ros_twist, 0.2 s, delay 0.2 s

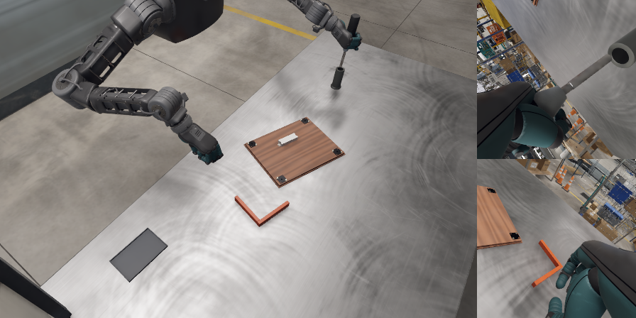R 437 -440 173, 0 0 -100, 99 17 0, 7, tips 17 31 106, 18 62 108, 7 44 75, -10 40 66. L 590 390 225, 71 67 -22, -61 74 29, 0, tips 36 -65 101, 19 -35 72, 5 -34 71, -9 -30 67. Base. Camera 906 -926 962, -38 53 -76, 81 58 0

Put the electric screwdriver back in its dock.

right_twist: {linear: {x: 0.000, y: 0.000, z: 0.000}, angular: {x: 0.00, y: 0.00, z: 0.00}}
right_gripper: {position: 0.006}
right_thumb: {thumb_x: 0.000, thumb_y: 0.000, thumb_z: 0.000}
right_index: {index_x: 0.000, index_y: 0.000, index_z: 0.000}
right_middle: {middle_x: 0.000, middle_y: 0.000, middle_z: 0.000}
right_ring: {ring_x: 0.000, ring_y: 0.000, ring_z: 0.000}
left_twist: {linear: {x: -0.001, y: 0.015, z: -0.068}, angular: {x: 0.00, y: 0.00, z: 0.00}}
left_gripper: {position: 0.000}
left_thumb: {thumb_x: 0.000, thumb_y: 0.000, thumb_z: 0.000}
left_index: {index_x: 0.000, index_y: 0.000, index_z: 0.000}
left_middle: {middle_x: 0.000, middle_y: 0.000, middle_z: 0.000}
left_ring: {ring_x: 0.000, ring_y: 0.000, ring_z: 0.000}
cmd_vel: {linear: {x: 0.000, y: 0.000}, angular: {z: 0.00}}
